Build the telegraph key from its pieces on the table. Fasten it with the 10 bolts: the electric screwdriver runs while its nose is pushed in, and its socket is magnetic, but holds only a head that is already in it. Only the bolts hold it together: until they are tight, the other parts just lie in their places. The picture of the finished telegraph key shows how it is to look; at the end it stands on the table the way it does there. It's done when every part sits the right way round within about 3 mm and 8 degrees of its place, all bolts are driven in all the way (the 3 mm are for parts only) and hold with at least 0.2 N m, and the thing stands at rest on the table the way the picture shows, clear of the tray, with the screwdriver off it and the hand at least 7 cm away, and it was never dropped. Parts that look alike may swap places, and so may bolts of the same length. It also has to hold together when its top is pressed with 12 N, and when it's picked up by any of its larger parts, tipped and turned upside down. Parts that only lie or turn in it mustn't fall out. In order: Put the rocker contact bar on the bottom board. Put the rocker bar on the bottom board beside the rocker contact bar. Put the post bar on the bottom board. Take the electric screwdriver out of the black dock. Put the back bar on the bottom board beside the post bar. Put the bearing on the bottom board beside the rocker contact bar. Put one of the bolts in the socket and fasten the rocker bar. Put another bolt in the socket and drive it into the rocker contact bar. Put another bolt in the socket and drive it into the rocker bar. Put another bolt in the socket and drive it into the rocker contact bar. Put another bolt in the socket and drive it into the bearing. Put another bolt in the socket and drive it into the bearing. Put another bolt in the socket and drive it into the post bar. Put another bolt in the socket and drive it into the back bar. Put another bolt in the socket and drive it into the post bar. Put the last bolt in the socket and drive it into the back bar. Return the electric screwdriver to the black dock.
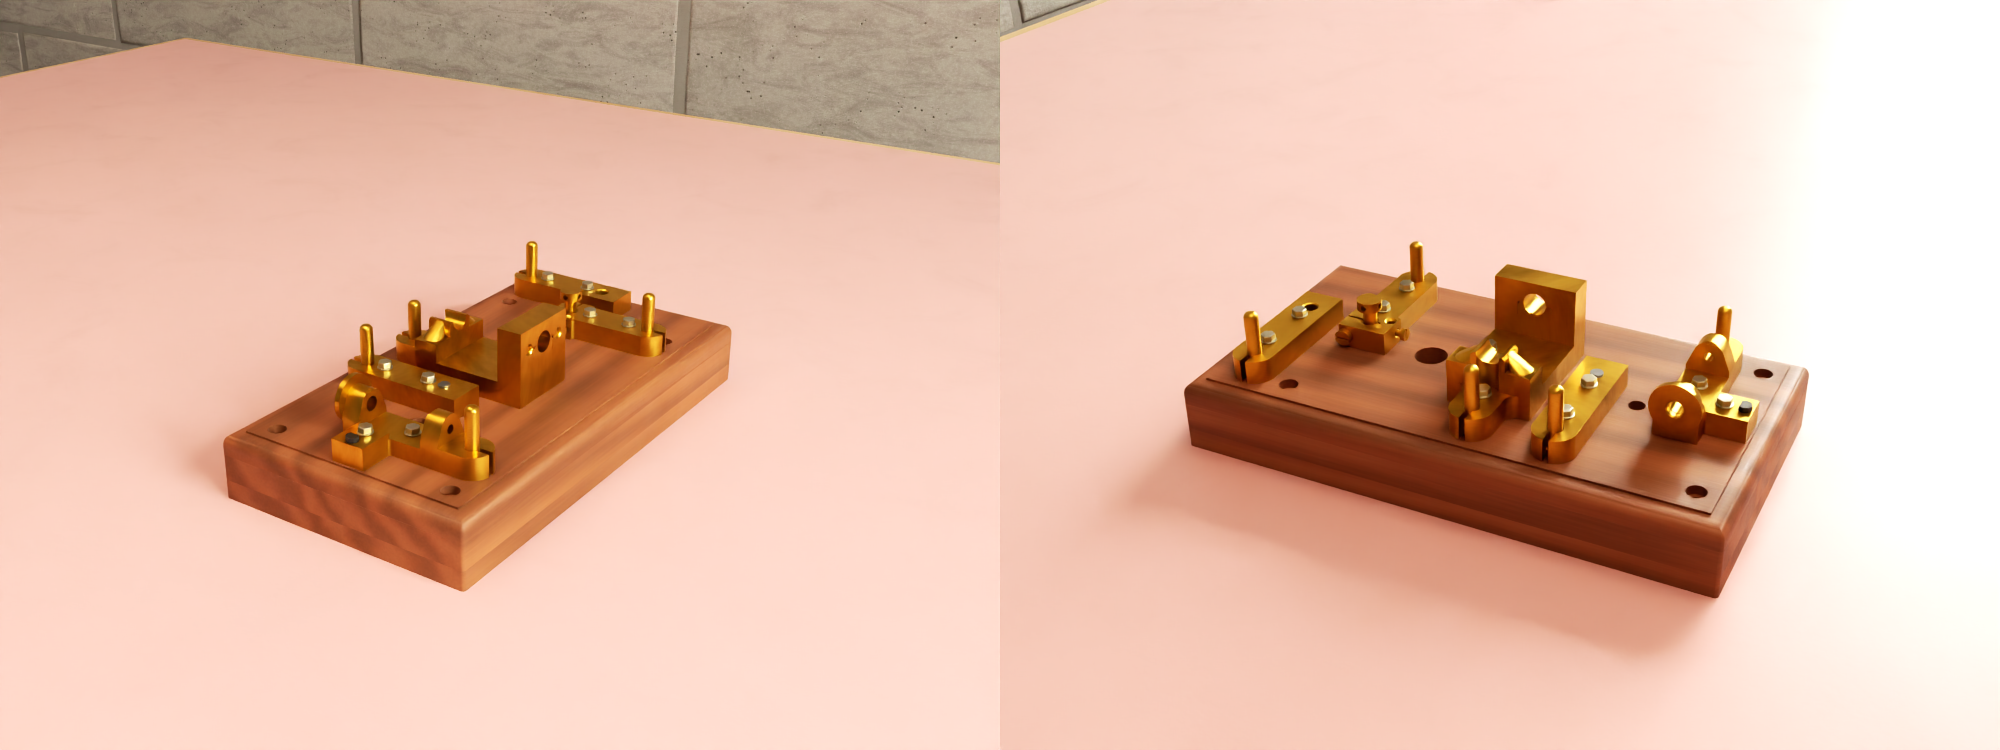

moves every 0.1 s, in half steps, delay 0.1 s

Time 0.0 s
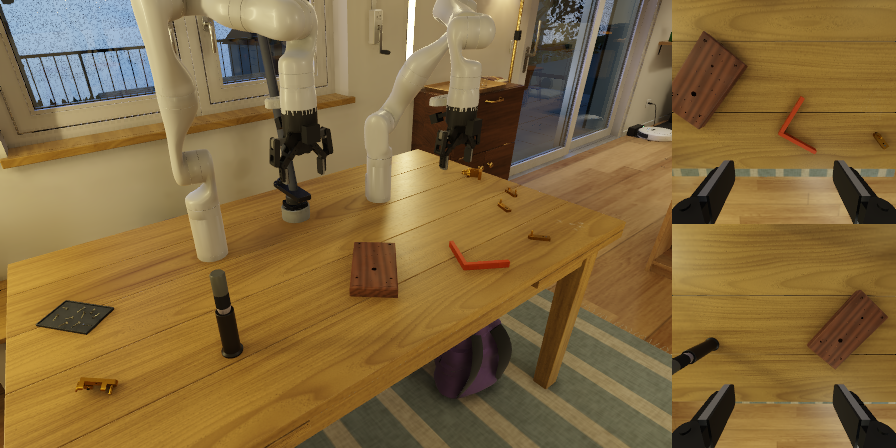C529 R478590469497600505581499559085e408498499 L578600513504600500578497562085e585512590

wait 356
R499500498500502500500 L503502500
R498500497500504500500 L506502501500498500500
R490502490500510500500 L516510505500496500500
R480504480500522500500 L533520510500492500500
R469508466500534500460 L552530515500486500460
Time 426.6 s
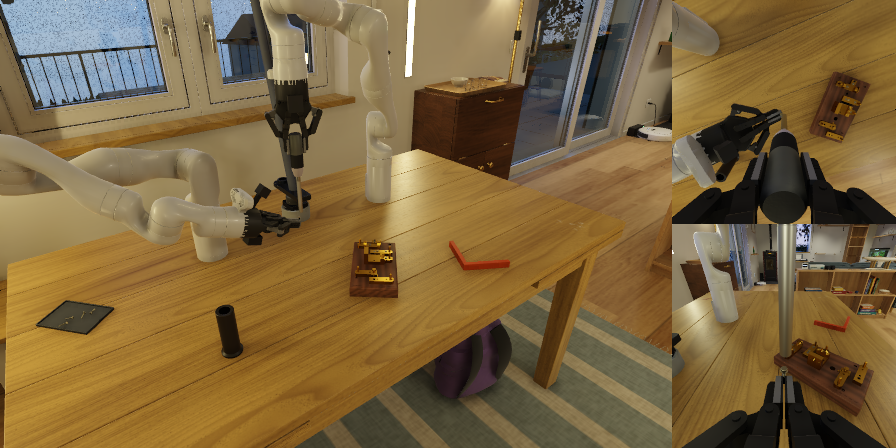C529 R471627489579527555558497418002e337569445 L475578491504600498595497530031e519518554

L495498496
hold
hold
hold
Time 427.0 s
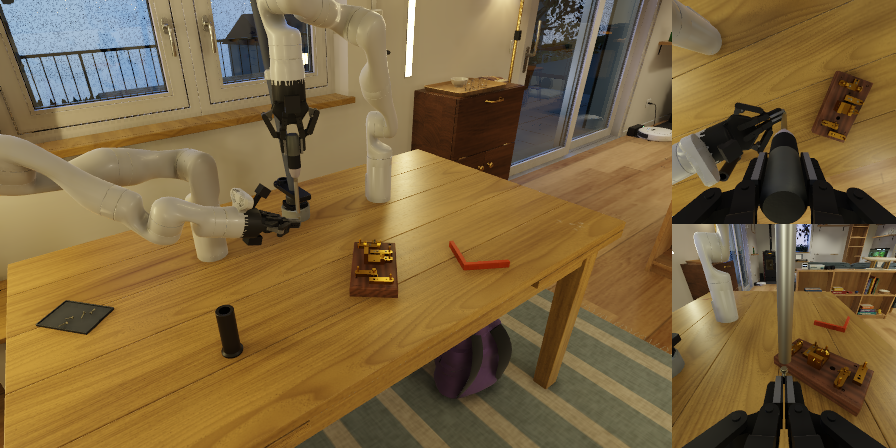C529 R471627489579527555558497418002e336569445 L474578490503600497595498530031e517519552

hold
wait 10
L500504500
L500510500
L500512500
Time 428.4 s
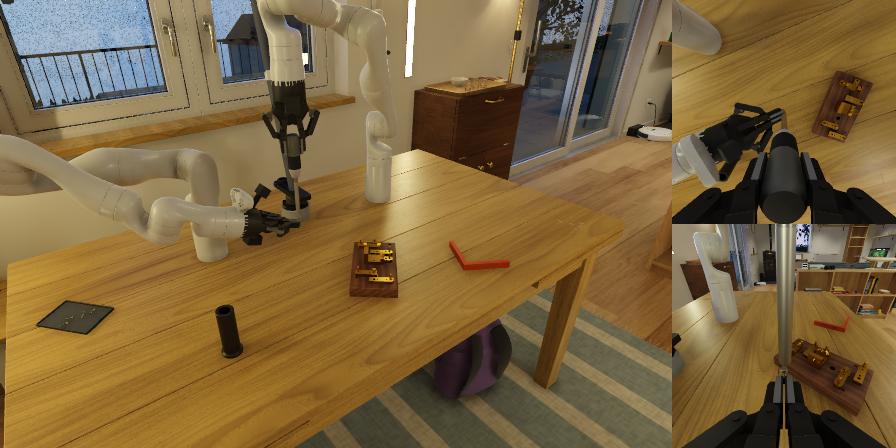C529 R471627489579527555558497418002e336569445 L474579490503600497595498530031e517519553

L501508502
L500506500
L502506499
hold
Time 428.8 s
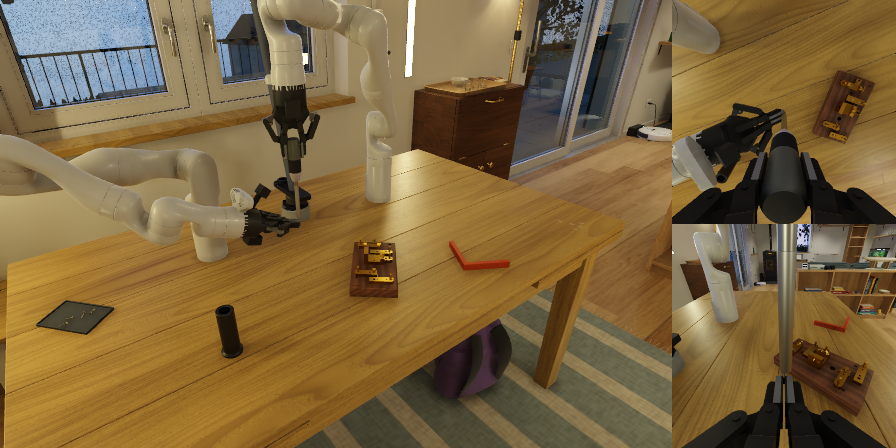C529 R471627489579527555558497418002e336569445 L474581490503600497595498530031e518518553

R500498500 L500502500
hold
hold
hold
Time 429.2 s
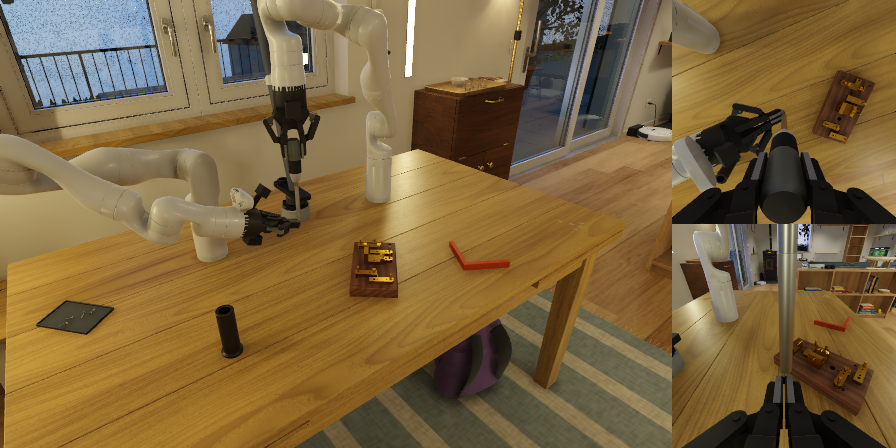C529 R471627489579527555558497418002e337569445 L474581490503600497595498530031e518518553

hold
L500502503
L499502506
L498502507
L497502500
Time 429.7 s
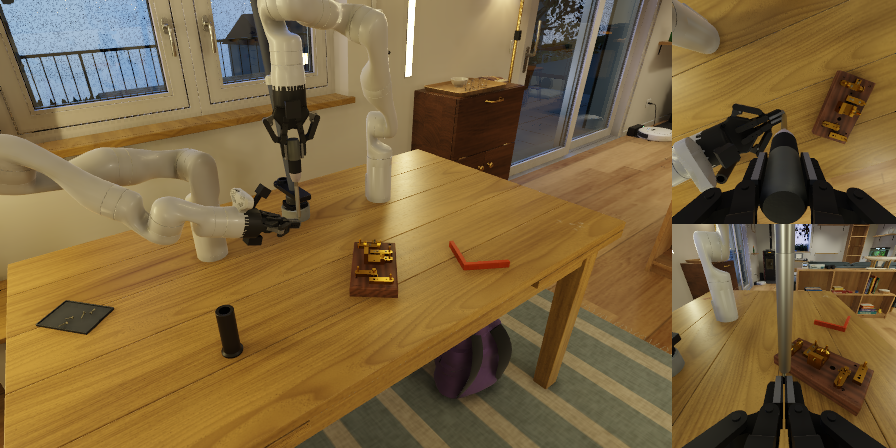C529 R471627489579527555558497418002e337569445 L474581491503600497595498530031e519518554

L498502497
L503502498
hold
L503502500
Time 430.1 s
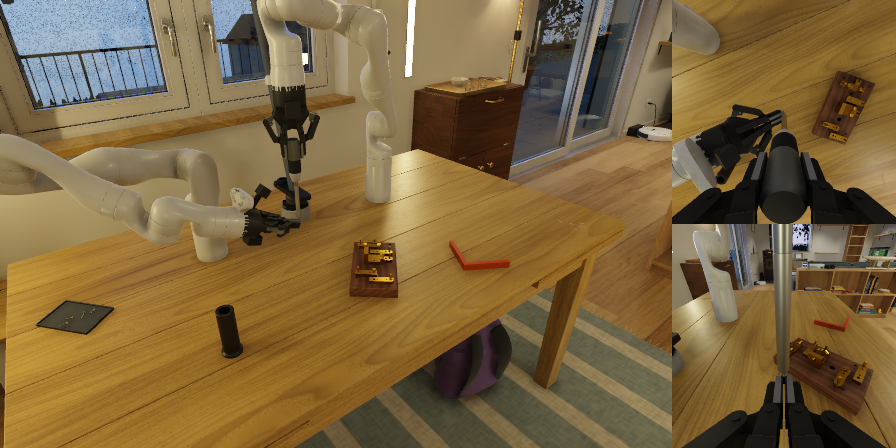C529 R471627489579527555558497418002e337569445 L474581490503600497595498530031e518518553

L498502501502490499500e488498504
L497502500500468500500
L497502500500448500500e479498509
L497502500500438500500e471496515
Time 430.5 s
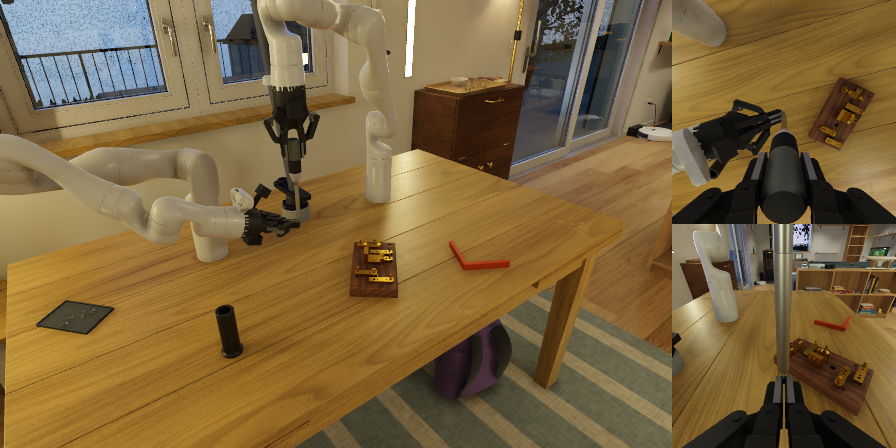C529 R471627489579528555558497418002e337569445 L474581491503600498592498540031e517518554

L497502500500434500500e463494521
L500502500500432500500e460496523
L500502500500430500500e459498522
L501502502500430500500e459500519
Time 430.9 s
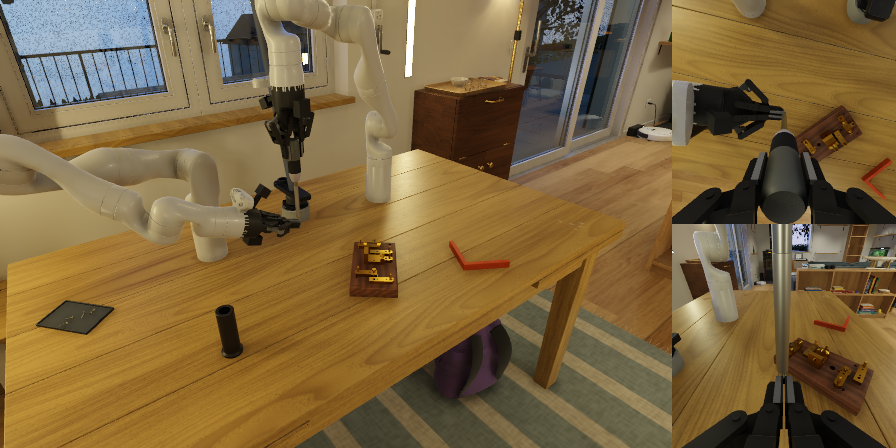C529 R471627489579527555558497418002e337569445 L473581491504600500558498581031e510517558

L500502500500432500500e459504516
L502502499500438500500
L500502500499444498500
L500502500
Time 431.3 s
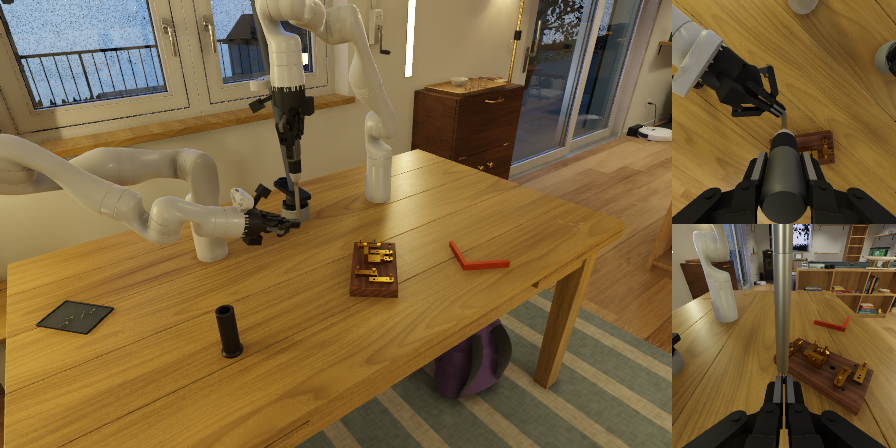C529 R471627489579528555558497418002e337569445 L473581491503600502514498599031e503517561

L499502498502498499500
L500502497502514499500
L499502498500518500500
L499502498500518500500
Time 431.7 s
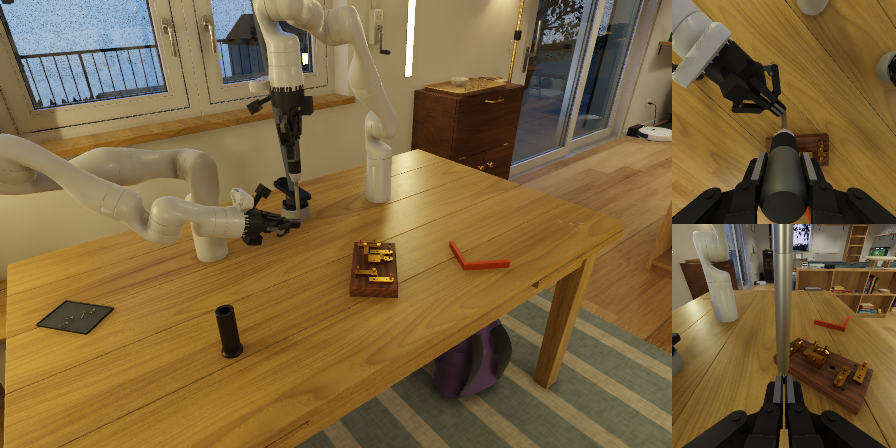C529 R471627489579528555558497418002e337569445 L473581491504600502512497599031e502518560

L499502498500518500500
L499502498500512500500
L500502500498506501500
hold
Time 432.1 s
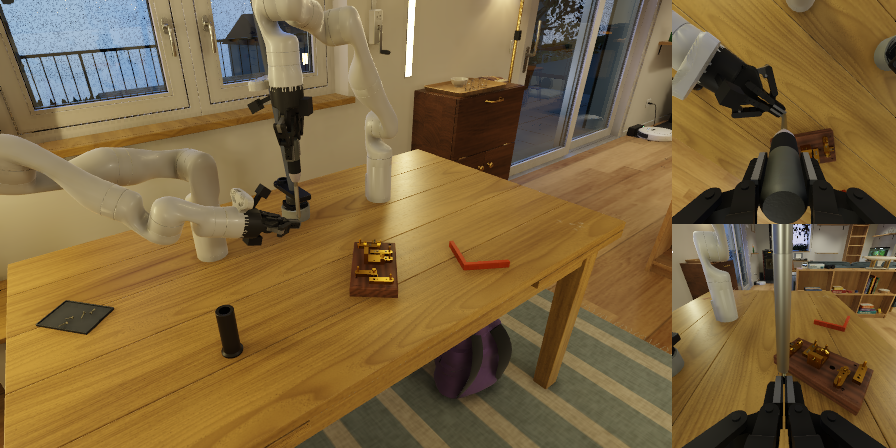C529 R471627489579528555558497418002e337569445 L472581491504600502522497598031e502518560

hold
hold
L499502498500500500500
L502502499
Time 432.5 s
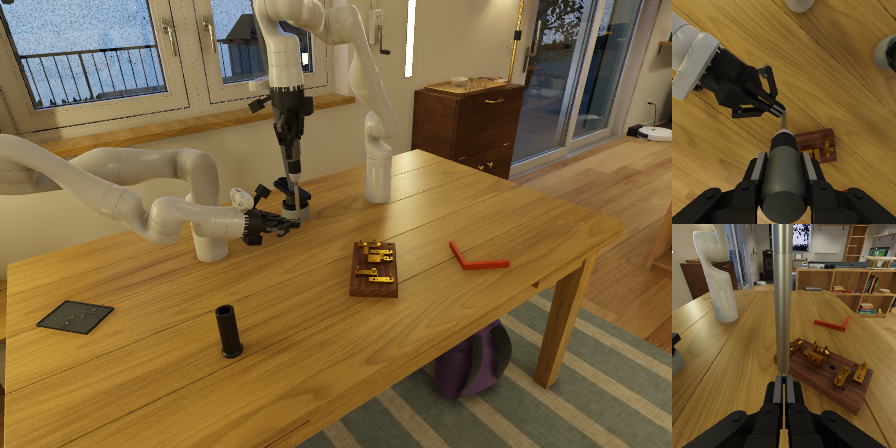C529 R471627489579528555558497418002e337569445 L473581491504600502522497598031e503518561

L506502498
L507500499
L501500502
L497500502
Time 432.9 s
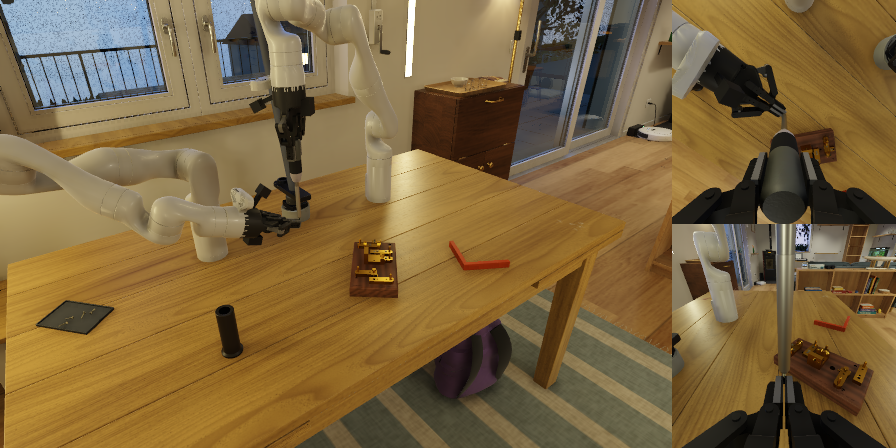C529 R471627489579527555558497418002e337569445 L473581491503600502522497598031e503518561

L496500498
L499500496
L503502498
L503500500498510501500
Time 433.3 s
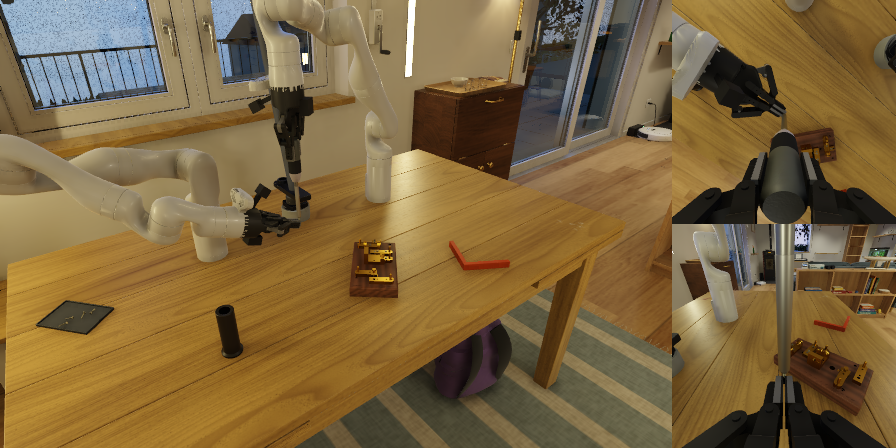C529 R471627489579527555558497418002e337569445 L473581491504600502522497597031e503518560

L498500501500532500500
L497500500500552500500
L499500498500562500500e527496489
L500500500500566500500e541496484
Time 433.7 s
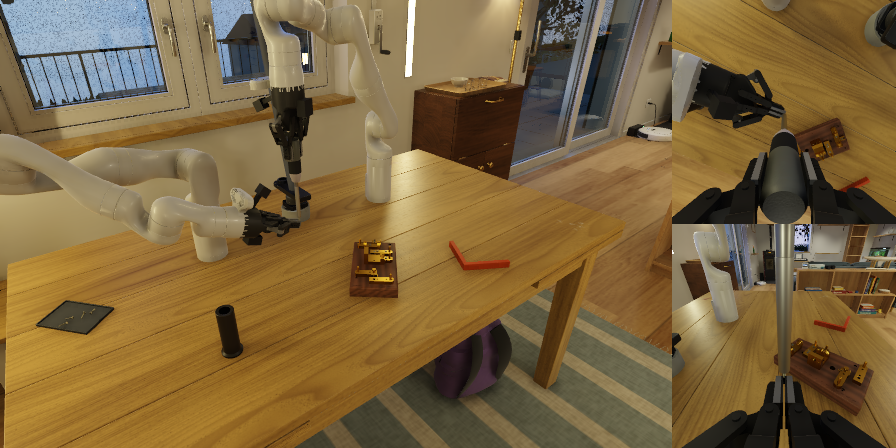C529 R471627489579527555558497418002e337569445 L473581491504600501548497588031e504517560

L500498500498568501500e544498481
L500498500500568503500e542502480
L499498498501566502500e540506477
L498498501501566502500e537508476
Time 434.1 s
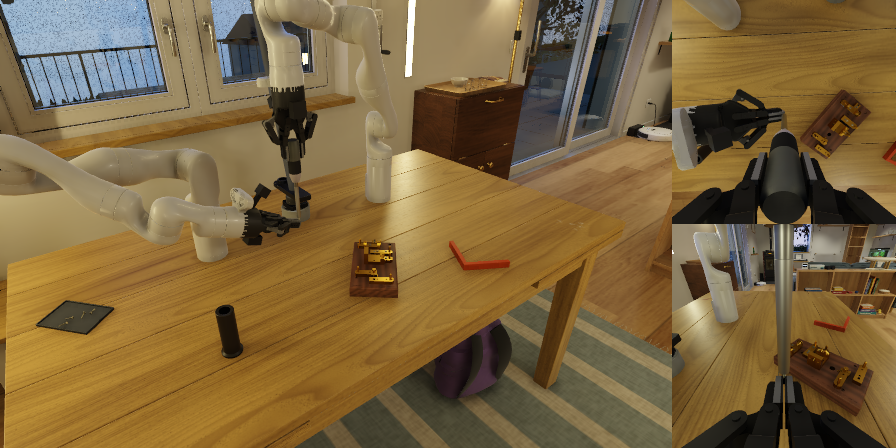C529 R471627489579527555558497418002e336569445 L474581490504600499585497553031e512517556

L498498501498562501500
L500498500500554503500
L500498500501530502500
L499498498500502500500
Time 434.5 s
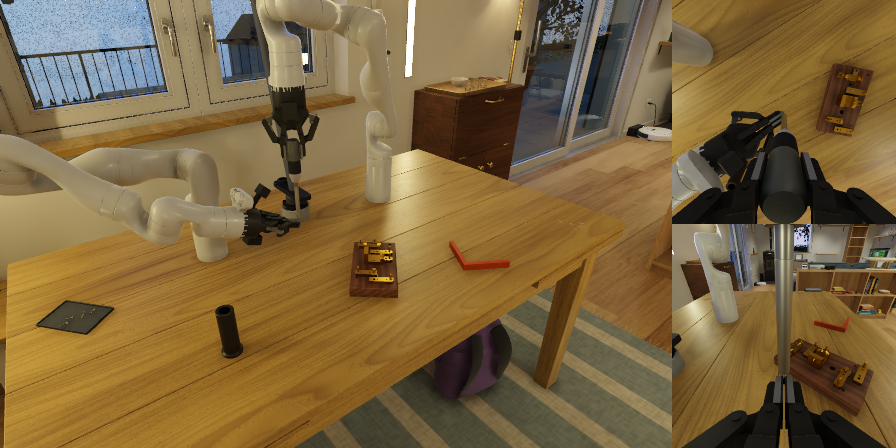C529 R470627489579527555558497418002e336569445 L474581490503600497599497513031e518518553

L497498500498486501500
L497500500498482501500
L499500498500480503500
L499500498500482503500
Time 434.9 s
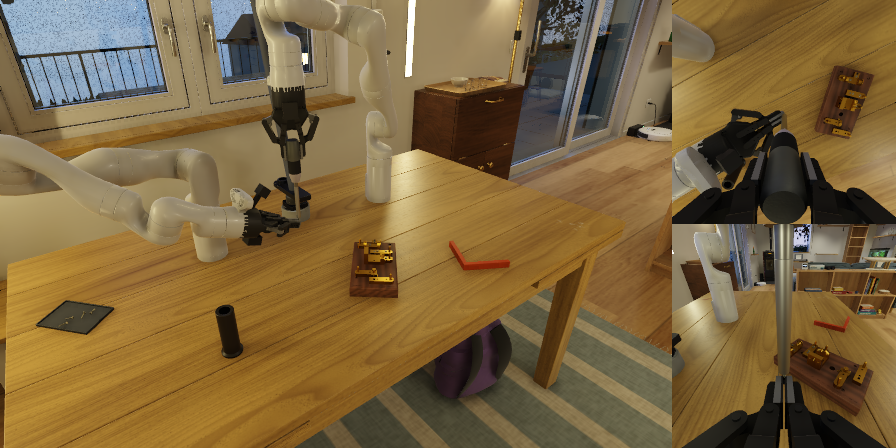C529 R470627489579527555558497418001e336569445 L474581490504600497597497523031e517518553

L500500500500488503500
hold
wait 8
R500500500500500500514
R500500500500500500504
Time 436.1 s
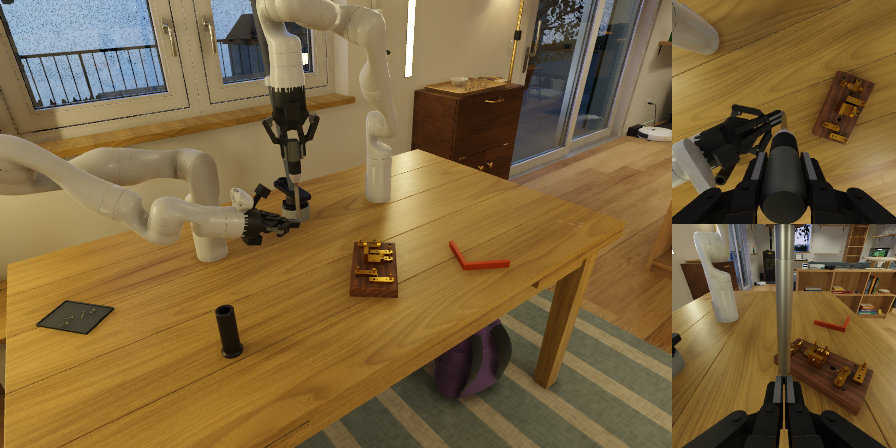C529 R470627489579527555558497418002e336569445 L474581490504600498595497530031e517518553

hold
hold
R496500498 L504496502
R488498491 L512498506
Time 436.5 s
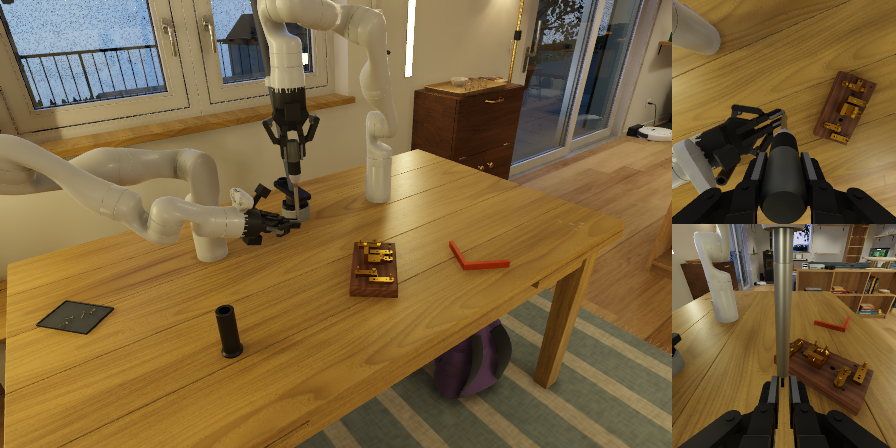C529 R471627489579527555558497418011e336569445 L474582490503600498596498530031e518518553

R478498484 L523500507
R465500481498502504500 L542506508
R454504480496502508500e473460544 L559516507
R442508477491504512500 L579528504
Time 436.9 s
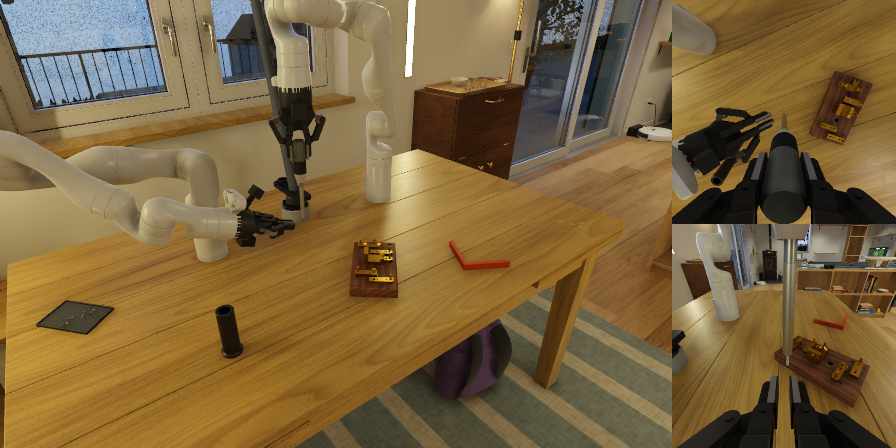C529 R466626487579528554557497418010e333567449 L479582492503600498596498529031e522515556

R433512476488508517500 L589534504
R427516478487510523500 L594536503
R423518479485510527500 L594534503
R418518480483510531500e511394595 L594536503
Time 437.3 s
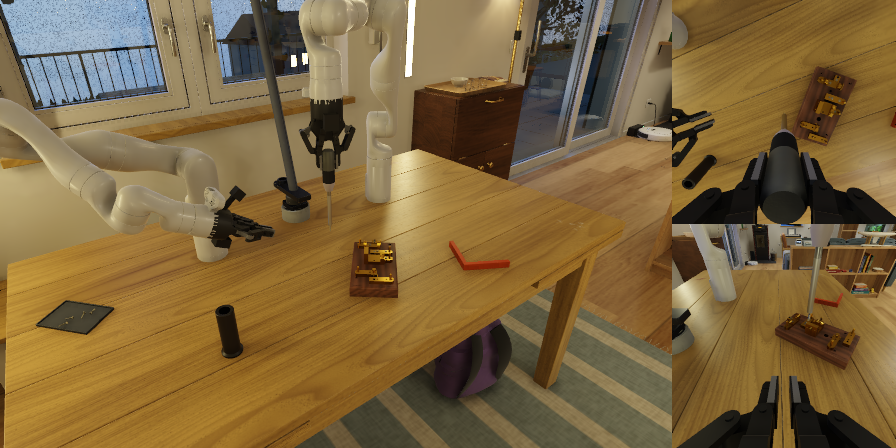C529 R452629482578542547553497415010e327553464 L497590492503600497596498529031e534510562

R414518478483510531500 L589538504
R411518470485510532500 L582540505
R408520457485512532500 L571538506
R407518448485512532500 L551538504
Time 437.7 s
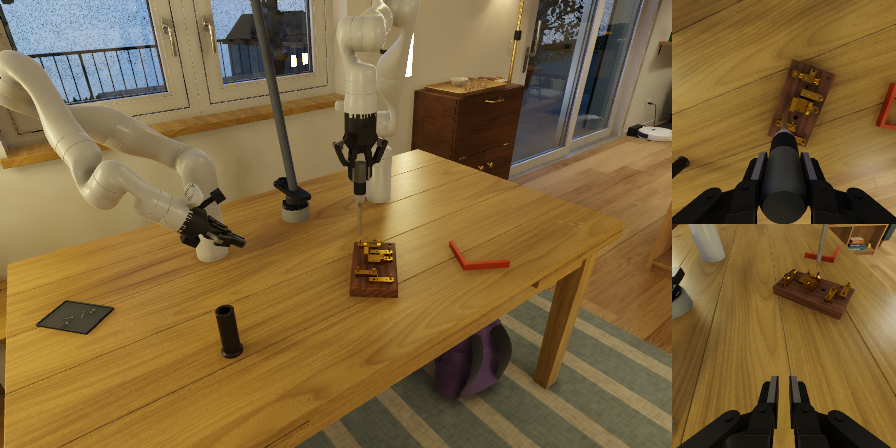C529 R434633476570563534546498411010e329533485 L516599493503600498596498529031e543508566

R405516442486512534500 L530538502
R403516444487510533500 L514540502
R400518443487512533500 L506536501
R398520447489512534500 L498530501
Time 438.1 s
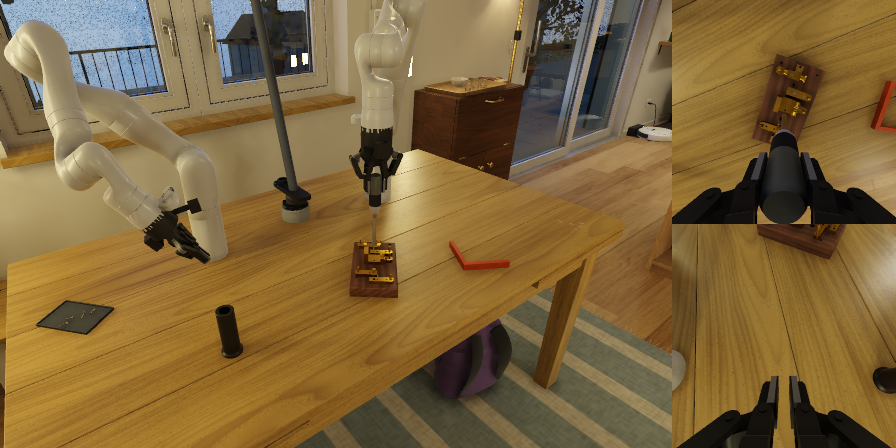C529 R414638465556580521538498408010e337521497 L524607493503600498596498530031e546508567

R400520449489512534500 L498522501
R402520455490512536500 L498514501
R405520462491512535500 L500506500
R408518470491512535500
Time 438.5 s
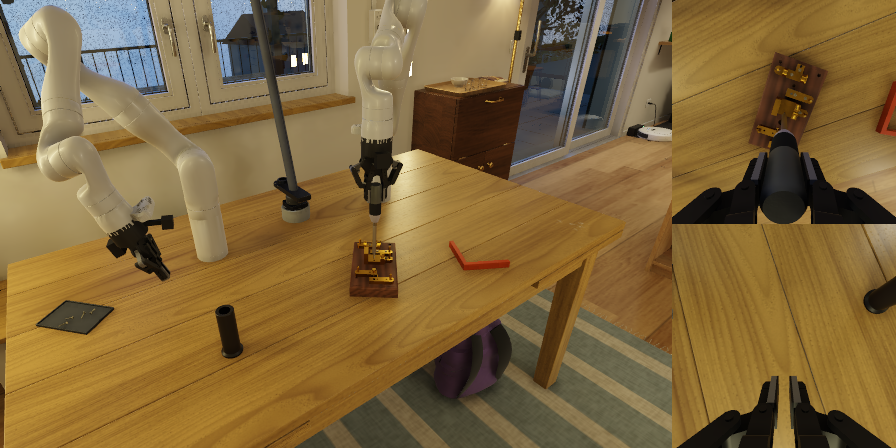C529 R393643455536593511530499405010e345514500 L524613494503600498595498530031e546509565

R413518479491514535500
R424516490493518531500
R438512502496524524500
R453508514498534517500
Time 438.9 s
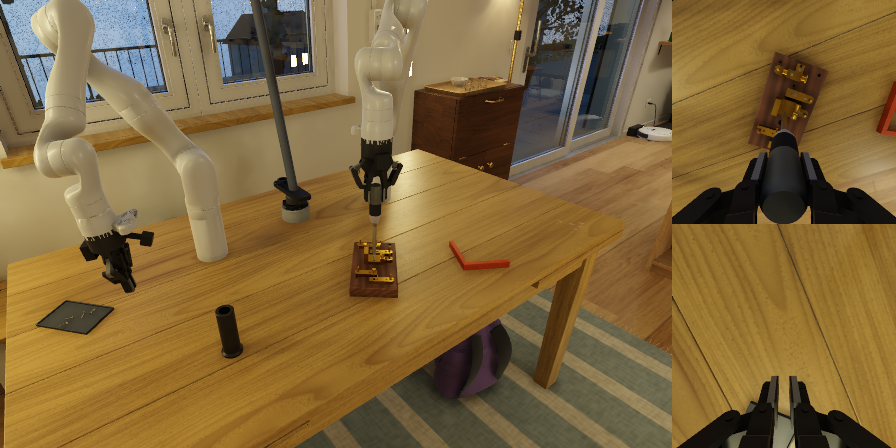C529 R375647450515599503519500402010e354509499 L524613494503600498596498530031e546509565

R464508523499542511500
R472506522499548506500
R476506524500552503500
R474504522498552501500
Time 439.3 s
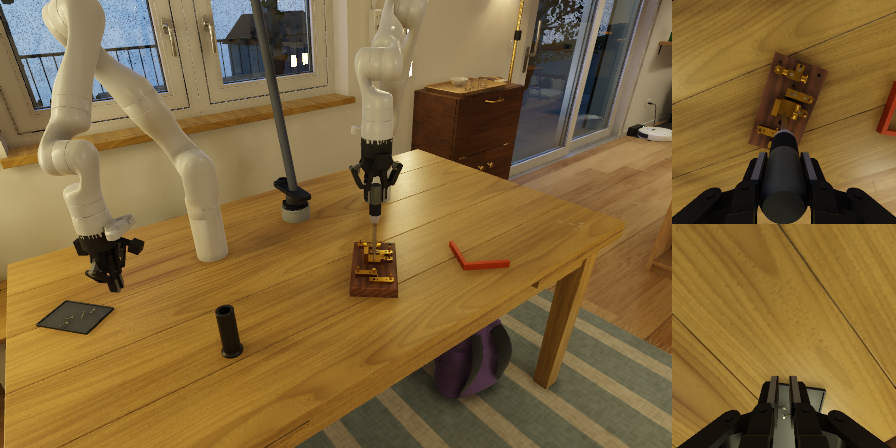C529 R367649453507600500494500400010e360506500 L524613494503600498596498530031e546509565

R476504521500552500500
R478506517500552500500
R480508513500552500500
R477508510500552500500
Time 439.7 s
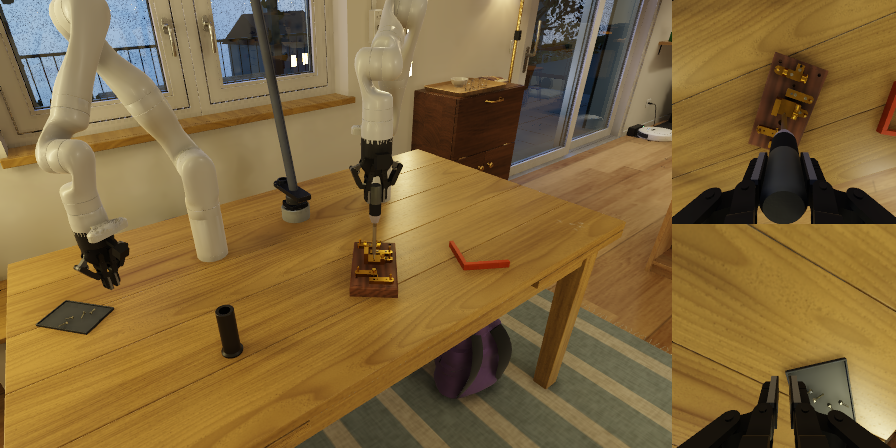C529 R361650457506600497451500413010e362505502 L524613494503600498596498530031e546509565

R475508507501552502500
R472508504501552502500
R470508501500552500500
R468506497500552500500
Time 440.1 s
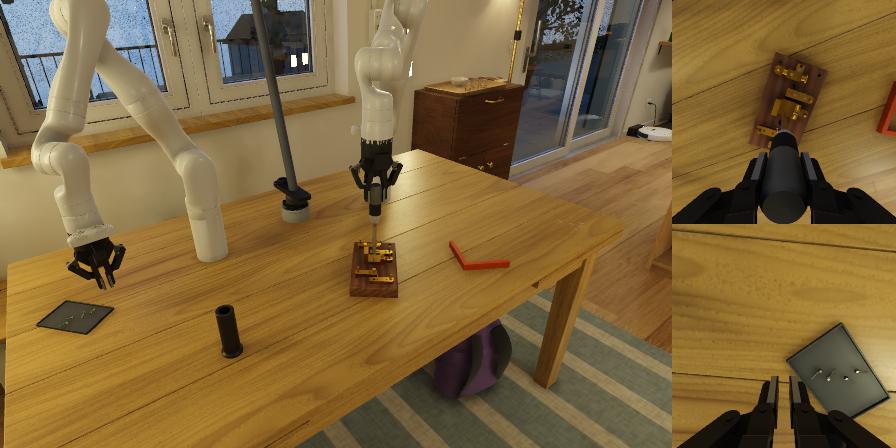C529 R356652458504600495422500438010e363505500 L524613494503600498596498530031e546509565

R469506496500550500500
R468508495501550502500
R468514495501548502500
R471518495507540502500
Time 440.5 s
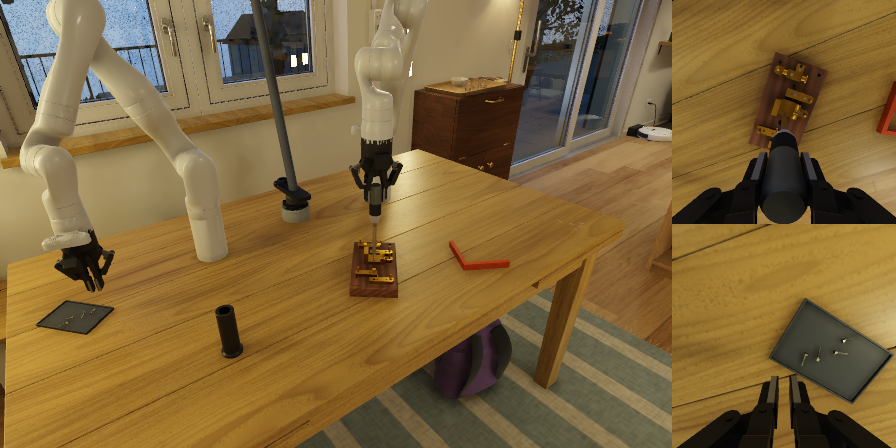C529 R348654456502600494404500472010e362506497 L524613494503600498596498530031e546509565

R476522496512532503500
R486528498519522505500
R493532501524512504500
R496530501522504503500
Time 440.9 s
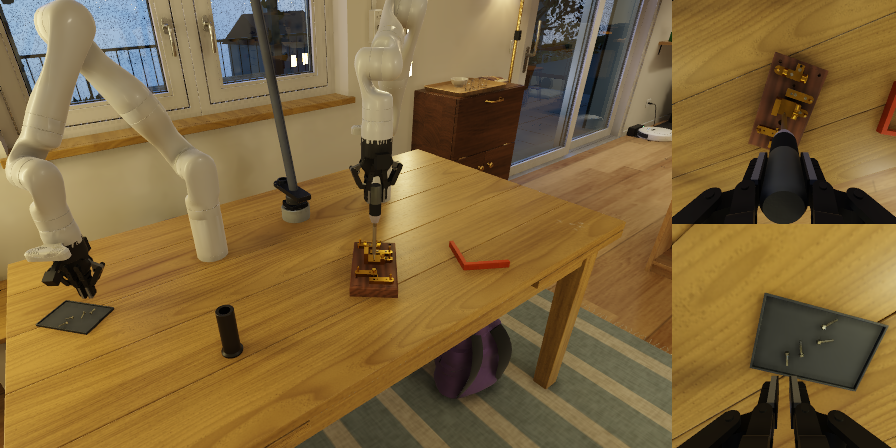C529 R343659455500600502400500497010e360510487 L524613494503600497596498530031e546509565

R498522501517500502500
R500512500510498503500
R501506502506500501500
R500502500503500500500
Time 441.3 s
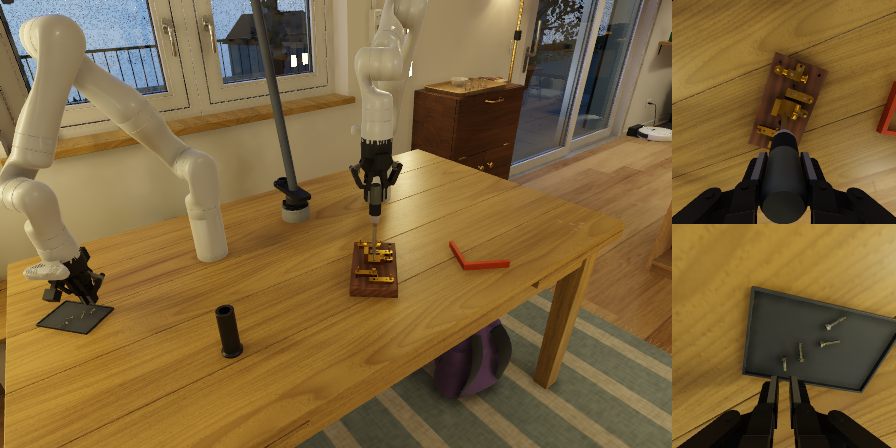C529 R342664455498599515400498499010e359516476 L524613494503600498596498530031e546509565

hold
hold
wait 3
R500500500
hold
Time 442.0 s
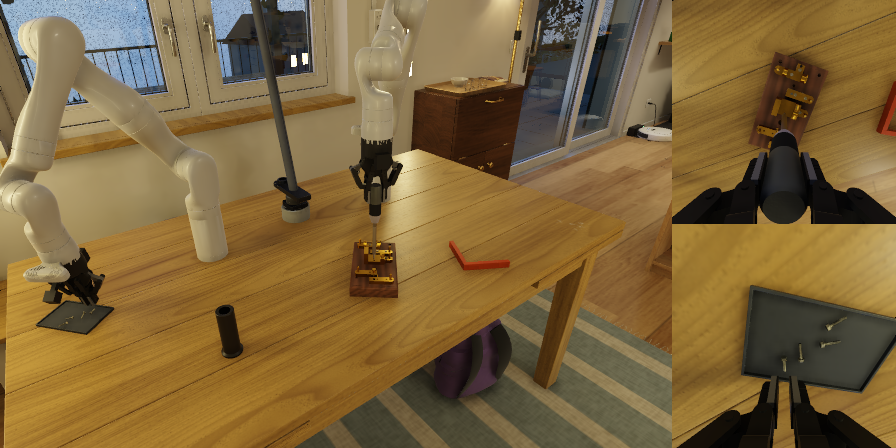C529 R342664455498599516400498499010e359516475 L524613494503600498596498530031e546509565

hold
hold
hold
hold
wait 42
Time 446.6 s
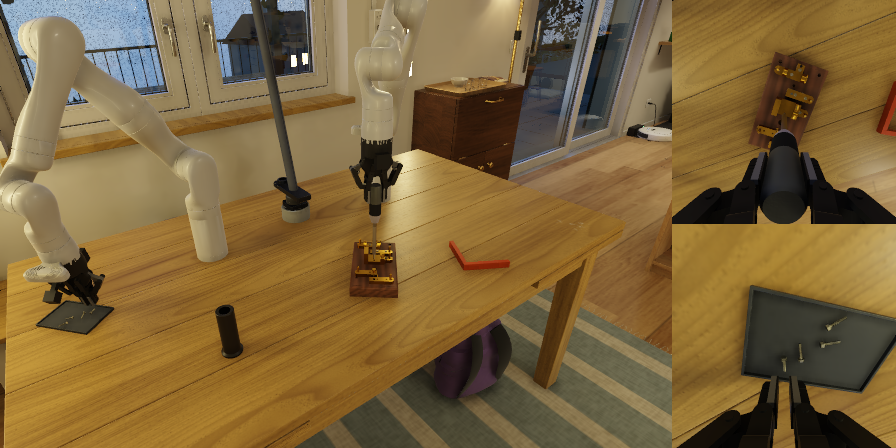C529 R342664455498599516400498499010e359516475 L524613494503600498596498530031e546509565

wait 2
R500502500 L498500501
R501506502500496500500 L498504501
R502512503500494500500 L500506500
R502516503500492500500 L500506500
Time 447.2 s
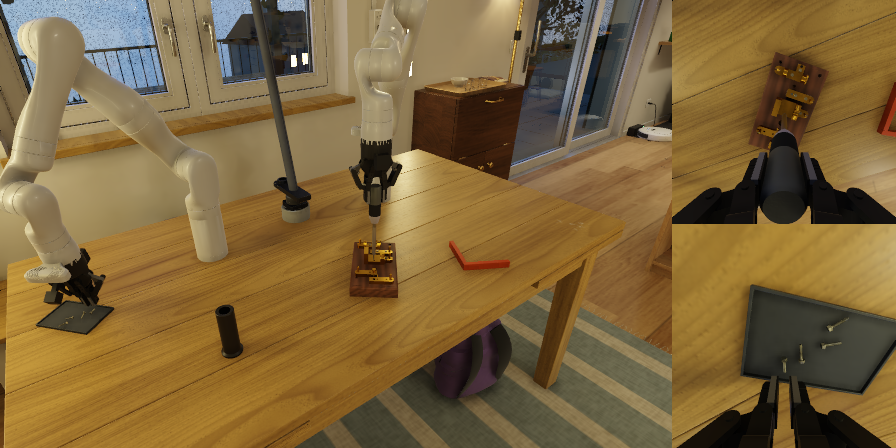C529 R343665456498599516400498497010e359517475 L523614494503600498596498530031e546509565

R500518500500494500500 L500504500
R500514500e489508496 L500506500
R500512500
R500510503
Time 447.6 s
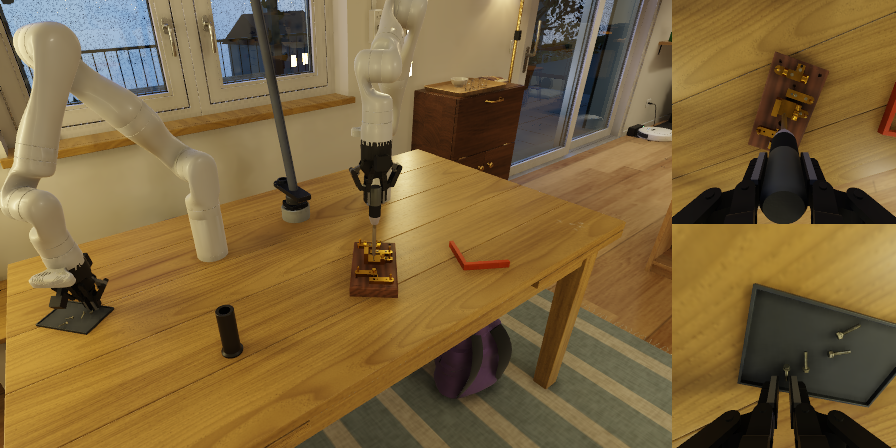C529 R343668456497599516400498494010e358518473 L523614494503600498596498530031e546509565

R500508503
hold
R501504502
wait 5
R500504500500500500490 L502504499
L505502496
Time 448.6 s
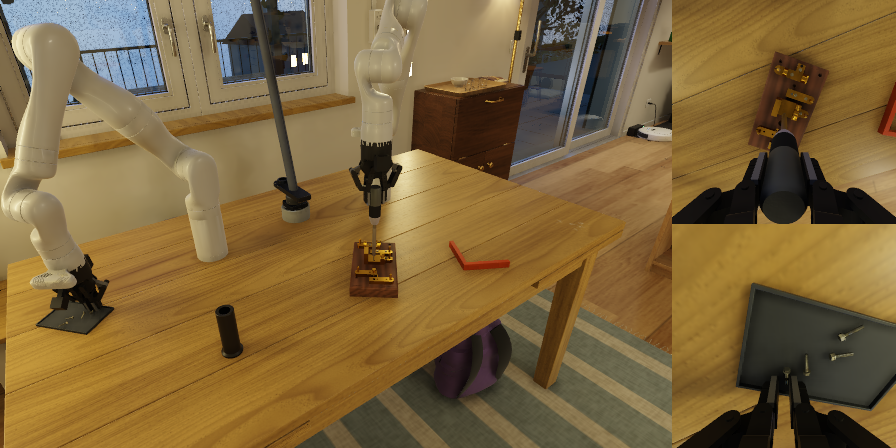C529 R343669456497599516400498494010e357519472 L523614494503600498596498530031e546509565

L503500498
L501500504499500498500
L495498506
L494496499
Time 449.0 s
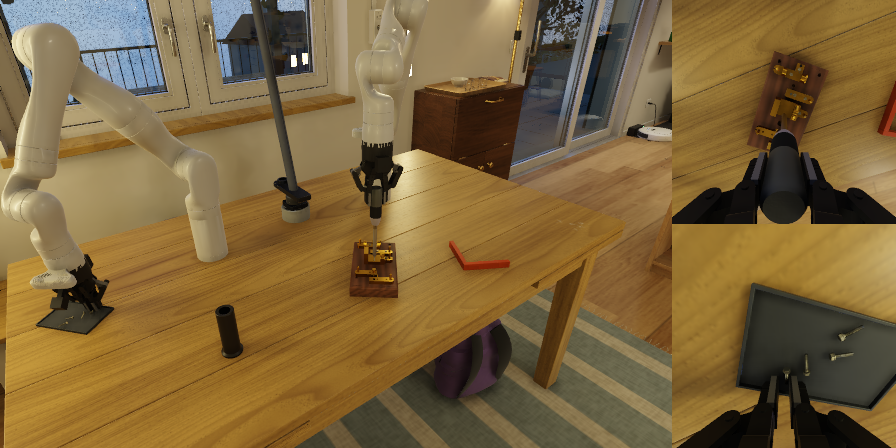C529 R343669456498599516400498494010e357519472 L524615494503600498596498530031e547509565

R497504502 L496500495
L505498496
L506498501
L501498504
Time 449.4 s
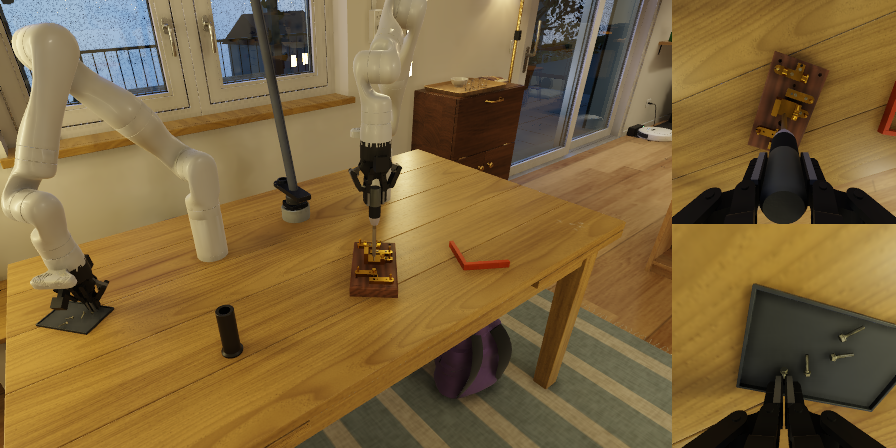C529 R343669456498599515400499494002e357519472 L523614493503600498596497529031e546510564

L492498503
L494498495
hold
L500500500
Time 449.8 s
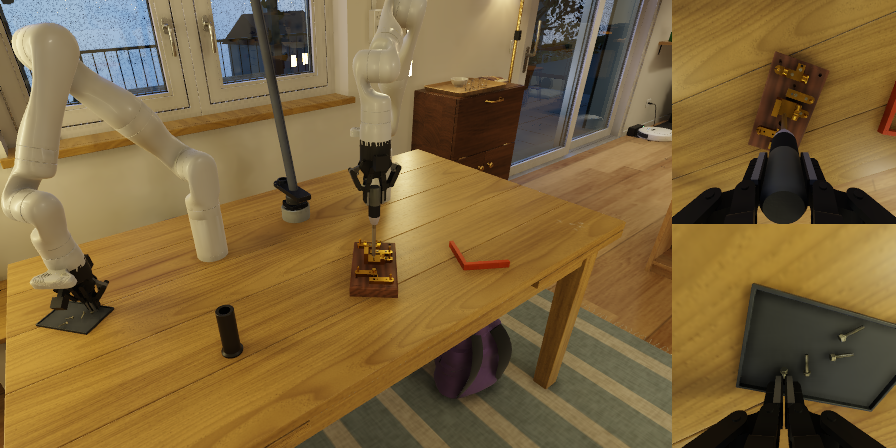C529 R343669456498599515400499494002e357519472 L523614494504600497596497529031e546509565

L501498504
L502500503
hold
hold
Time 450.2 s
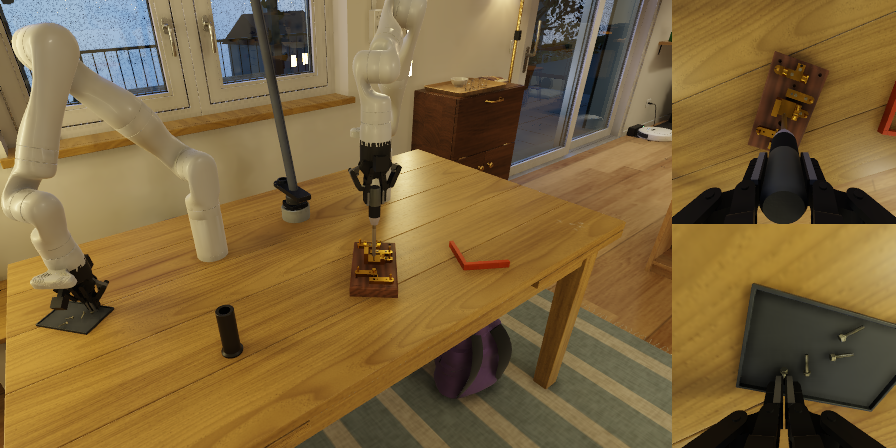C529 R343669456498599515400498494002e357519472 L523615494504600497596497529031e546509565

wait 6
L500500500
L500502500
R501502502 L500504500
R501498502 L500506500
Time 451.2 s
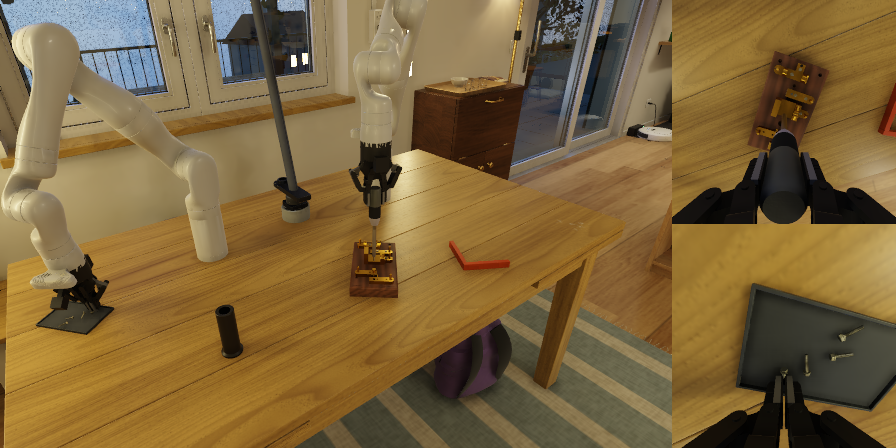C529 R343669456498599515400498494002e357519472 L523615494503600497596498529031e546509565

R501492502498500501500 L500506500
R500478497493500501500 L500504503
R499466496488500497500 L496502505
R500460497482496496500 L499500498
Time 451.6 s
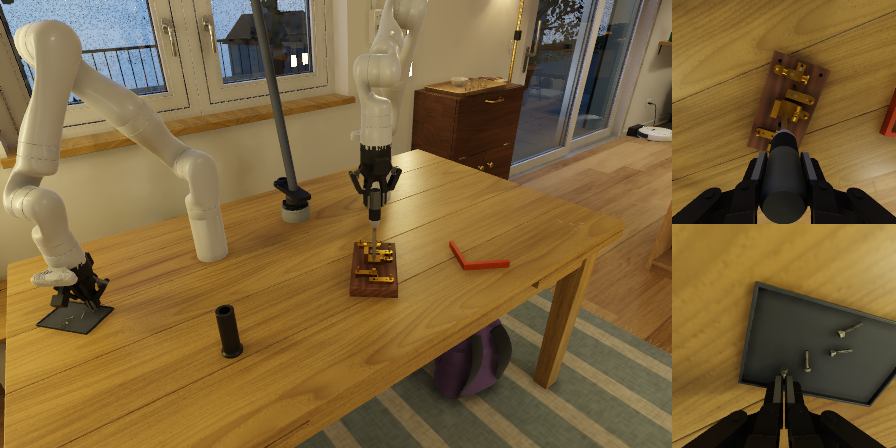C529 R343667456497599514400498494002e358517475 L523616494503600497596498529031e546510564

R503458500476494496500 L501498492
R508462501476486496500 L503500498
R517468502482476496500 L500502510
R528478506489464496500 L495502504
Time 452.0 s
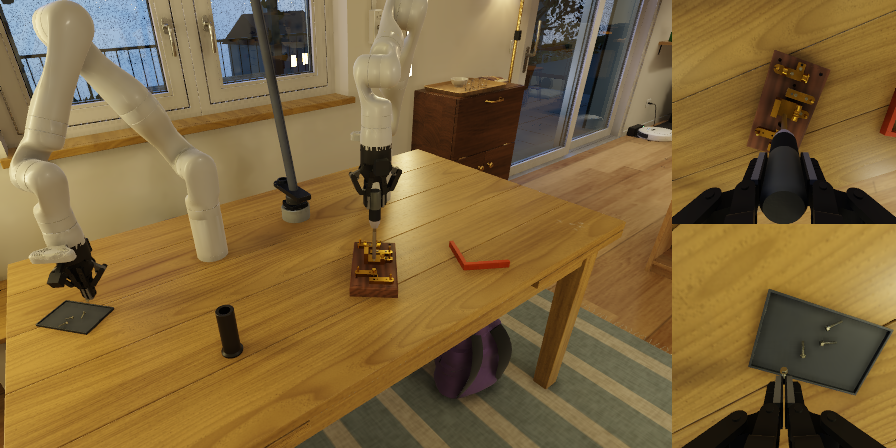C529 R344658456499600498401499488002e359509490 L524617493504600498596497529031e546510563

R531482507495454496500 L494502495
R535488509499450498500 L499500496
R535488506500448500500 L508500504
R532490503500448500500 L502500503
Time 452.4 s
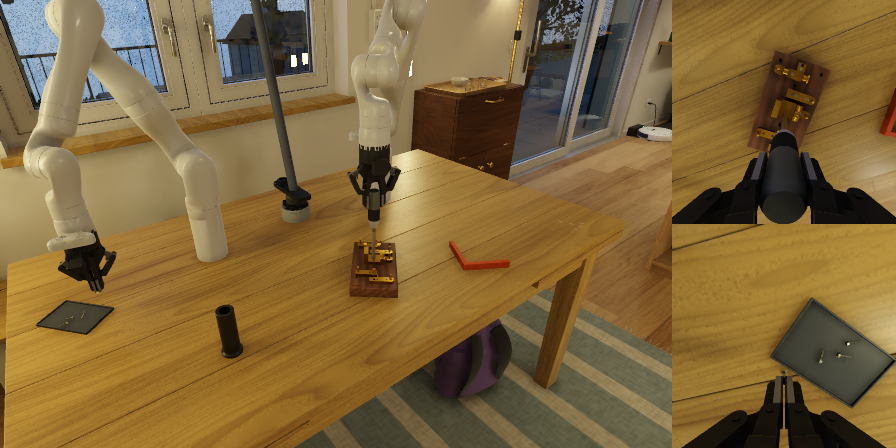C529 R351654457502600494409499458002e362506498 L523617494504600498596497529031e546510564

R530490499502448499500 L493502498
R529492495502448499500 L495502494
R527492492500448500500 L508502494501500502500
R527492489500448500500 L509504498
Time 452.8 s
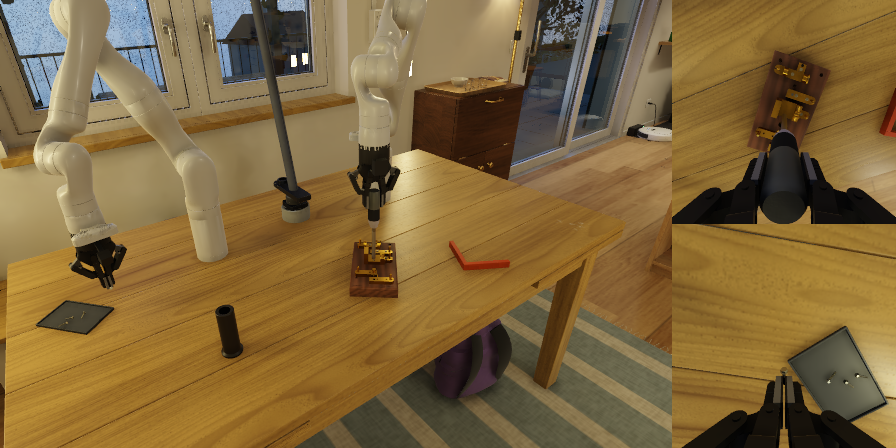C529 R358652458505600495433500426002e363505501 L523617493505600498596496529031e546510563

R527490486500448500500 L501504502
R525490483502448499500
R522490480502450499500e483506501 L497502502
R523492477500450497500
